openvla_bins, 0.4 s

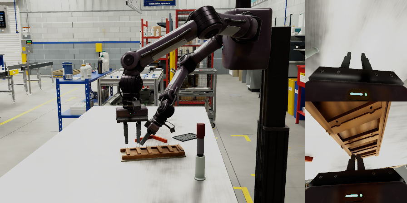R -53 209 1654, -58 81 10, -4 10 -99, 6. L -74 141 1184, 1 98 19, -98 4 -17, 31. Base. Camera 1336, -1 -98 -19

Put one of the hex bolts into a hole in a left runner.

128 130 128 128 128 128 1 128 128 128 128 128 128 72 128 128 128
